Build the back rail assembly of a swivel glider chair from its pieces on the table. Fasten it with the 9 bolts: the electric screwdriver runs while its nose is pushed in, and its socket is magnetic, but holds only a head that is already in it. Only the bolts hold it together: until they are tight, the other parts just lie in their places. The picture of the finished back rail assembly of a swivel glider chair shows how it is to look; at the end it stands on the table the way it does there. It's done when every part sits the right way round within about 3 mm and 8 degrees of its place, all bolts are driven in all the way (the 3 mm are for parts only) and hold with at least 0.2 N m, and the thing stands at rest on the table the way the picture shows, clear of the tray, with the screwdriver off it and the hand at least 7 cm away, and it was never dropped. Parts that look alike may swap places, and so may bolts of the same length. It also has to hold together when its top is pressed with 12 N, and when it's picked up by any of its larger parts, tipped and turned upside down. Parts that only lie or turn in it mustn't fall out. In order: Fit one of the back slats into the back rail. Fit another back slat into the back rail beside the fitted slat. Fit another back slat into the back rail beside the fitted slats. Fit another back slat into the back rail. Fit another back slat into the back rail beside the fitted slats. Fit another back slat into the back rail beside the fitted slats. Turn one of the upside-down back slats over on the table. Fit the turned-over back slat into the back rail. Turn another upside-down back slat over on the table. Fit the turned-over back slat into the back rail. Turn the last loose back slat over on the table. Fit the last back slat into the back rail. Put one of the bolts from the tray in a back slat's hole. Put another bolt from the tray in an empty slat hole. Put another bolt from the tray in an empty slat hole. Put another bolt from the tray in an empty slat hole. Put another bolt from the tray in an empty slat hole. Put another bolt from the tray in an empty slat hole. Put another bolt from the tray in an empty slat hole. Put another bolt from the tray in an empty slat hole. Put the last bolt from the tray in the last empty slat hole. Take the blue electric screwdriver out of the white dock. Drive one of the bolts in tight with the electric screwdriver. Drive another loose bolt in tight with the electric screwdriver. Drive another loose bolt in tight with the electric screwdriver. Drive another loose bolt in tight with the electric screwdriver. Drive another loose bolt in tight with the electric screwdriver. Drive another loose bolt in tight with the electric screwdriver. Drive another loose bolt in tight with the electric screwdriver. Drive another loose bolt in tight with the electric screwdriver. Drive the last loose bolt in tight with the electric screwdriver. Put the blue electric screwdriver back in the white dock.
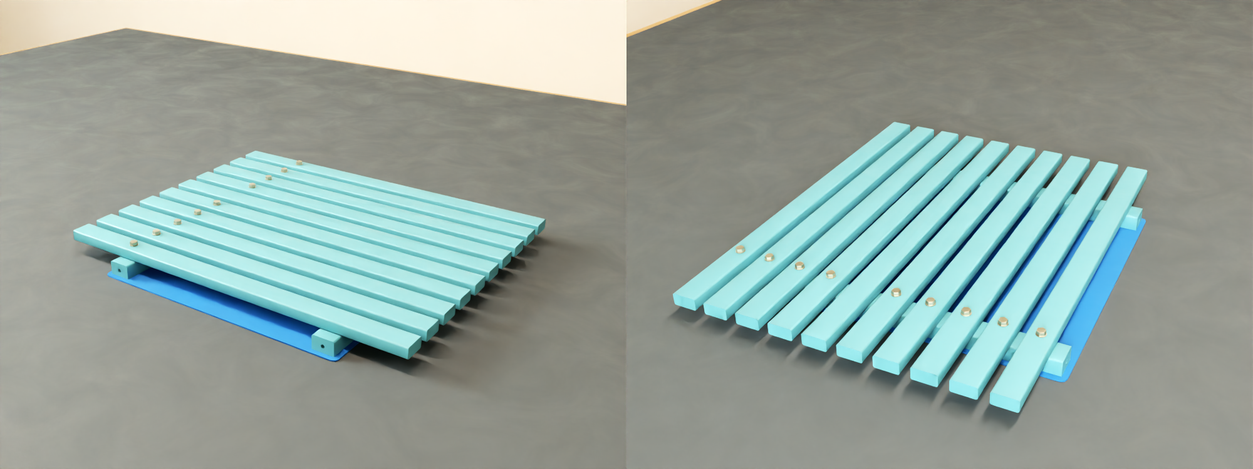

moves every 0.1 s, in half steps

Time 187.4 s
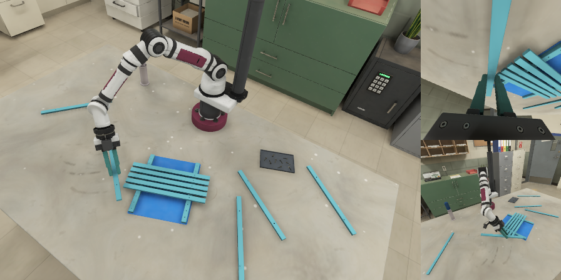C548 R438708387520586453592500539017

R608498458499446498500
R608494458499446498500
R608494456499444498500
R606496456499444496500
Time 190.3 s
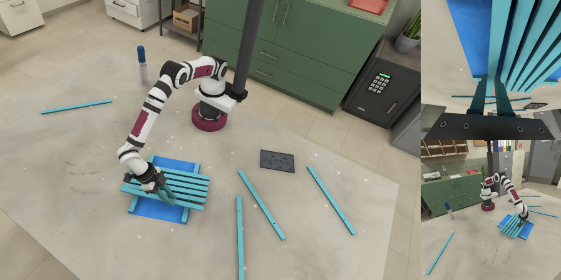C548 R490712367551585489522500597017

R501506502
R503508501
R501508502
R500508500
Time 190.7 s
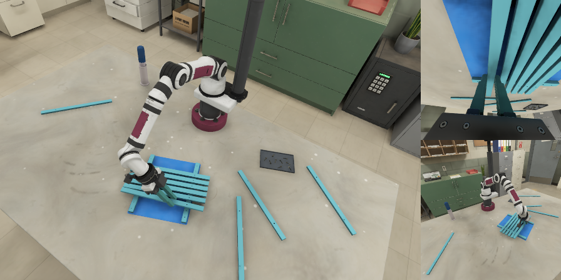C548 R490714367552585489522499597017

R498508501
R500508500
hold
R500502500
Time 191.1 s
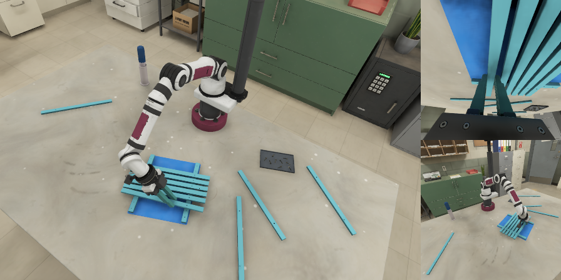C548 R490716367551585489522500597017

R498502501
R496502501
R497502499
R497502497
R499502498
R503502501
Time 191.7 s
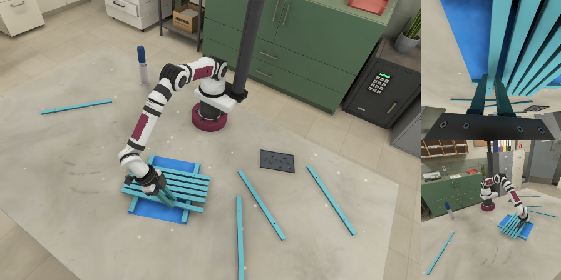C548 R490716367551585489523499597017

R503502501
R503502501
R501502504
R499502504
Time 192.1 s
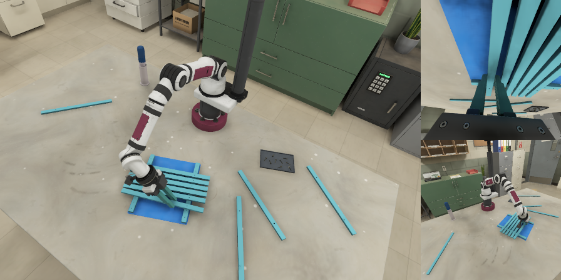C548 R490716367551585489522500598017

R499502503
R498502501
hold
R497502499
hold
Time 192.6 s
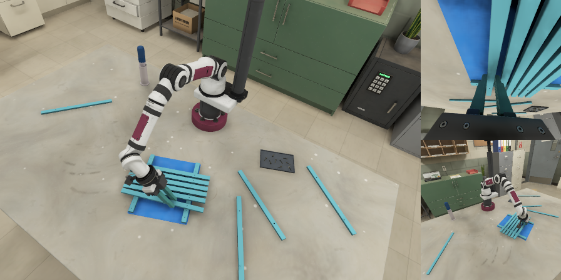C548 R490717367551585489522500598017

R497502499499500498500
R499502498
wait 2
R499504498500502500500
hold
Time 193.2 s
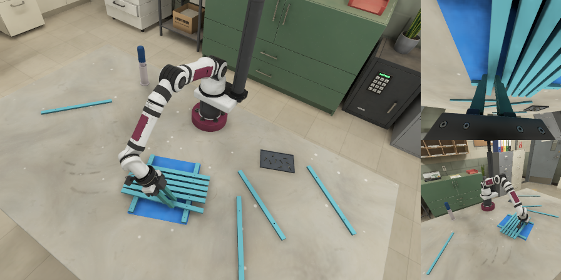C548 R490717367552585489523499597017

R499504498
R499504496498504501500
R498504494
hold
hold
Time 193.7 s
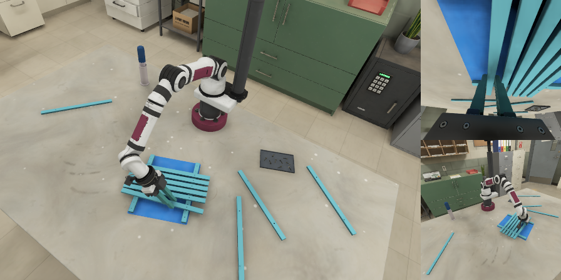C548 R490717367552585488524499597017

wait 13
R499504498500502500515
R499504498500502500509
hold
hold
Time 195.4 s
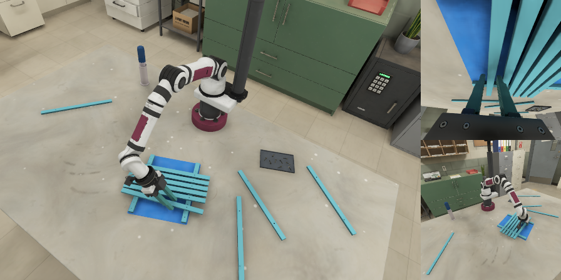C548 R490717366552585488524499597026

R500496500
R500486500
R499480498
R499480498
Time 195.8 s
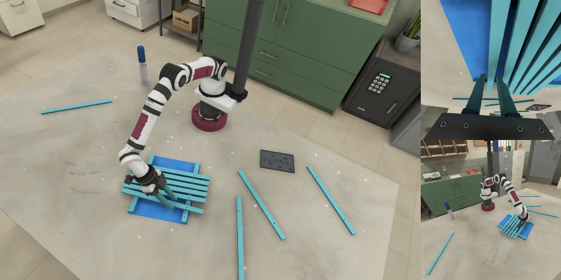C548 R490715366552585487525499597026

R500484492500496500500
R498492482500494500500
R497498471500492500500
R496502466500490500500
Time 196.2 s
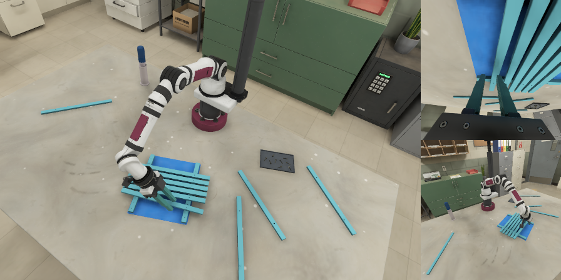C548 R489713363552585490521499598026

R496506468500490500500
R497514478
R498518488498498501500
R498518494
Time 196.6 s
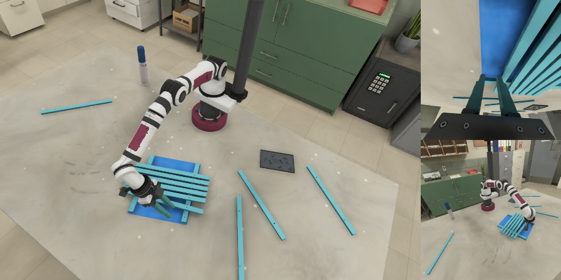C548 R489715358552585493516499599026

R500516500
R500510506
R499506511
R500502513
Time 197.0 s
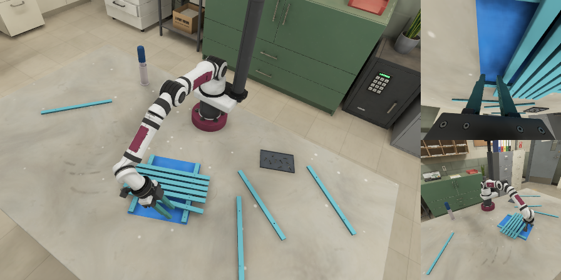C548 R489718359552585492516500599026

R502500514
R502498512
R500498508
hold
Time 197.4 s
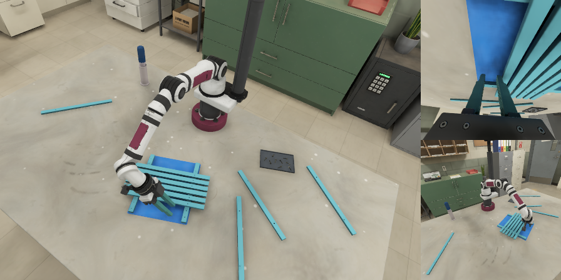C548 R489718361552585492516500599026

R501500502
hold
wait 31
R499498496
R500490494
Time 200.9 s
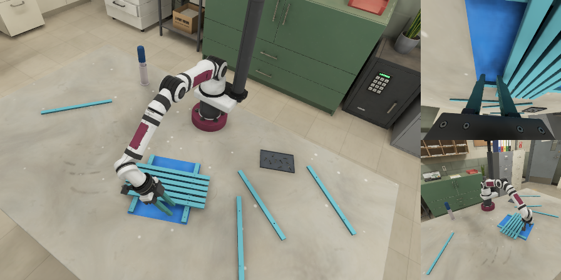C548 R489717361552585492516500599026

R500470494
R497454499500502500500
R491458505501512502500
R481470512501524504500
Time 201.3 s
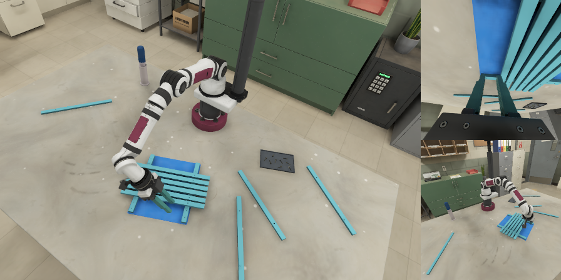C548 R488710361551585490520500598026

R466484525502538506500
R453494538505554509504
R444500547508566512500
R441500552510572512500
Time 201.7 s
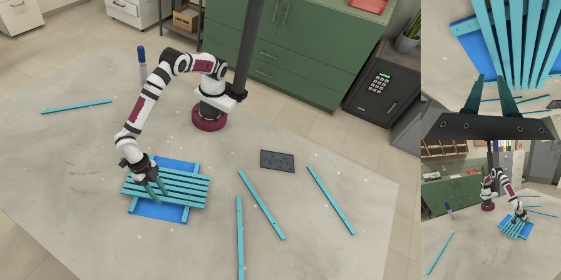C548 R479708368539589475555500583030

R441502552512574511500
R443504552513576508500
R446502548515574508500
R450500547514570506500
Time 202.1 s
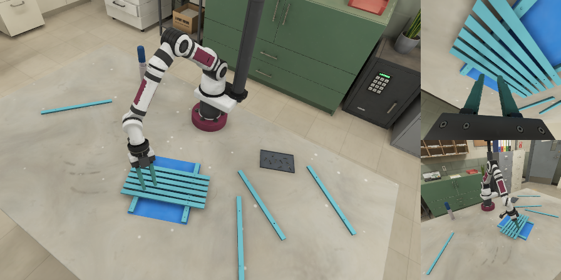C548 R467708378516593467591499541030

R455502544514566504500
R458504540513562502500
R459502536513558502500
R461500535513556500500
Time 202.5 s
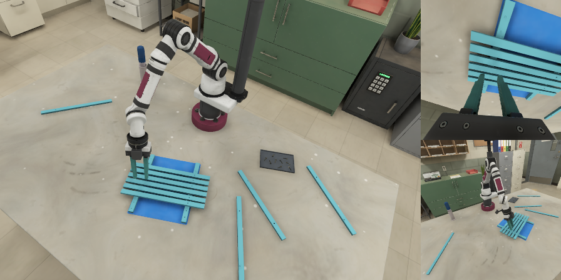C548 R458708387500596472600498495030

R460500533512556498500
R456502535512558498500
R453502538513562496500
R450502541513566494500
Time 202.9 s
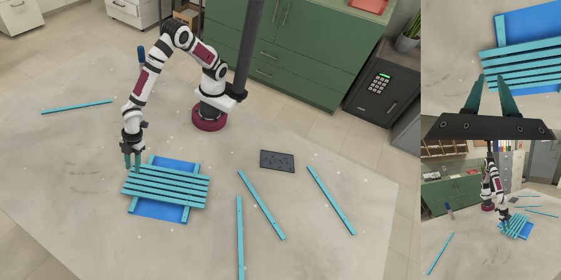C548 R449708394492598482588498452030

R448502542512572492500
R447500544512574492500
R448502548510576491500
R446504548509576489500
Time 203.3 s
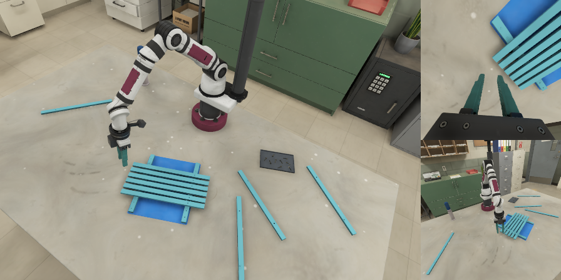C548 R437709403493600493549498413030

R445504547507576487500
R445502545505576488500
R443500545502574487500
R442500543500574487500
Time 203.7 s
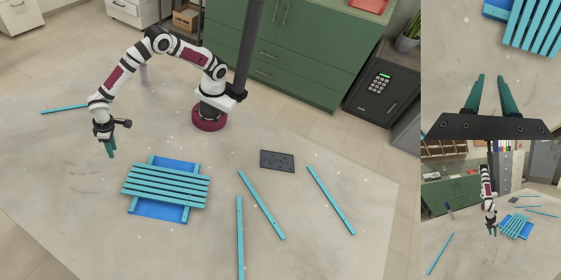C548 R424709413502600498494498400030

R442500543496576489500
R441502546494574489500
R439502546494574487500
R438502549493574490500
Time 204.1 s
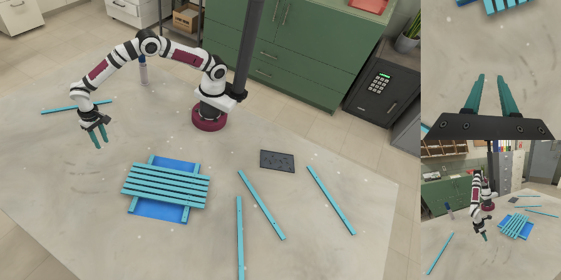C548 R410709423510599491441499419030

R437502551491574492500
R435500554489574493500
R430500558488574495500
R427502561487576498500
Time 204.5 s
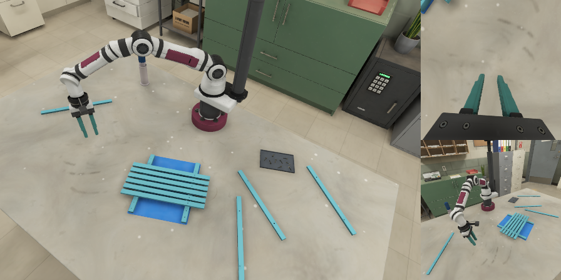C548 R396709436508597478407500463030

R427504561485576500500
R426502563486574502500
R425500570487574504500
R425500574487576504500
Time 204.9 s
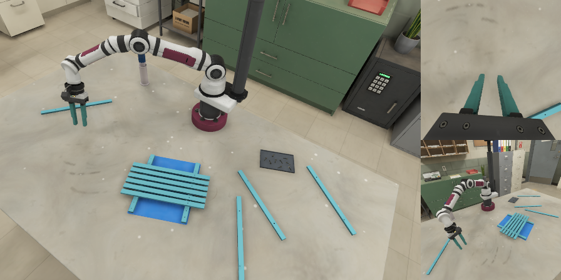C548 R380710451493594467402500519030

R422500577488576508500
R421502582488574510500
R424502585491574511500
R426500584493572513500
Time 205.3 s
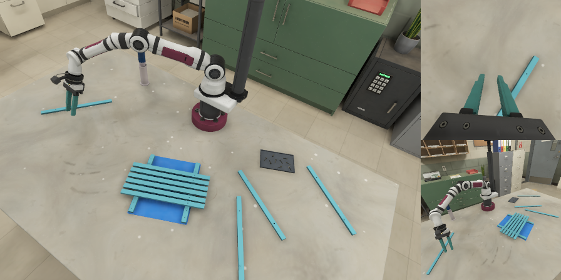C548 R364710469471590469428500569030

R434500575495564512500
R445500564495552512500
R463500543499536509500
R477498526500522506500
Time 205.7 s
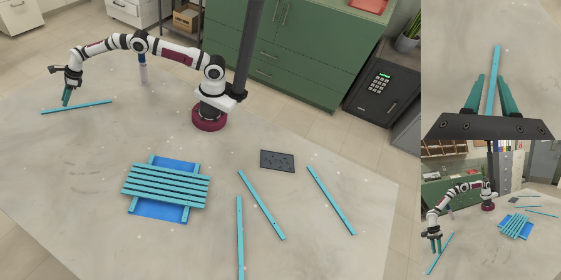C548 R353710483455587480459501591030

hold
R497500503
hold
hold
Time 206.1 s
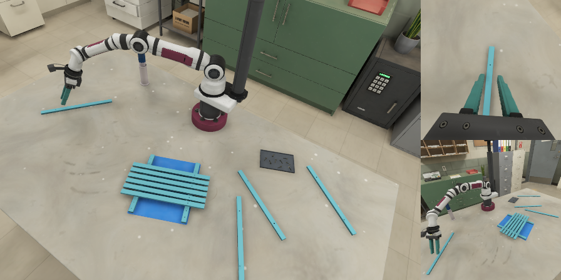C548 R352710485453586482463500593030

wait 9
R498500501500502500500
hold
R499500498
hold
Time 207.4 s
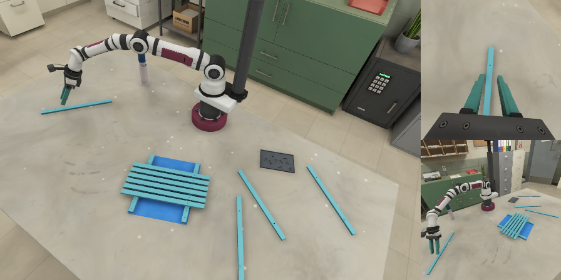C548 R352710485453586482464500593030

R500500500
R501500502500500500503
R504508501
R508520500
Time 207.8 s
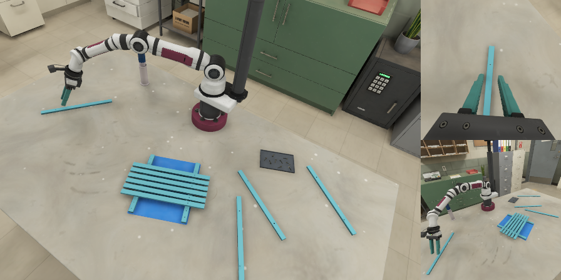C548 R352711485453586482464500593033

R511530501500500500495
R511538501
R508536500
R506528498
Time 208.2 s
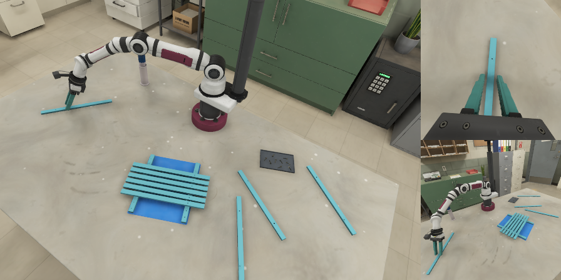C548 R354719485453586482464500593028

R502518499
R500510500
hold
R500504500
R500504500500500500473
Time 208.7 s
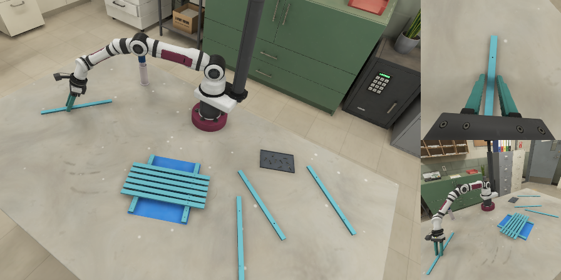C548 R354720485452586482464499593028

hold
hold
hold
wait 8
R499500498
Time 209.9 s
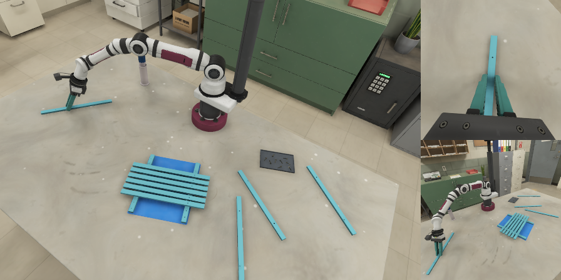C548 R354720485452586482464499593017

R499490498
R501474497
R503454497500498500500
R507442489500496500500
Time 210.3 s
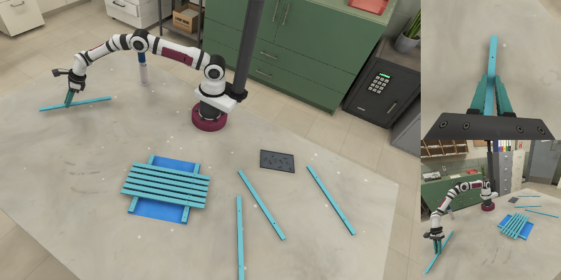C548 R355713484452586482463499593017

R519454475500490500500
R535472459499484498500
R555488441499476498500
R570498428499470498500
